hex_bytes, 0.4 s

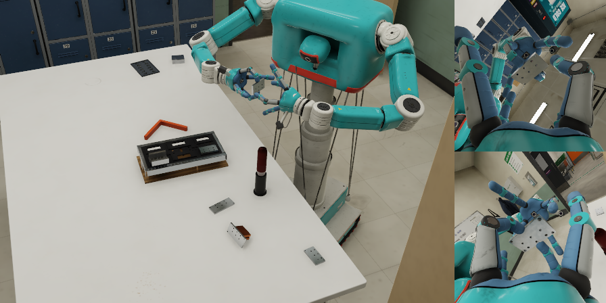R 113 874 1494, 78 -9 -62, 7 100 -5, 31, tips 0 -21 110, 75 0 122, 0 24 110, -75 0 122. L 135 875 1478, -79 -9 61, -61 0 -79, 83, tips 0 48 123, 94 0 110, 0 -48 123, -94 0 110. Base. Camera 1233, 0 61 79, 100 -1 0

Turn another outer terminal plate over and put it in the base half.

7E57D26127FB8F17ECDFB80080080080080080080080080080080080082F7F89F58F18157F156A800800800800800800800800800800800800808857644
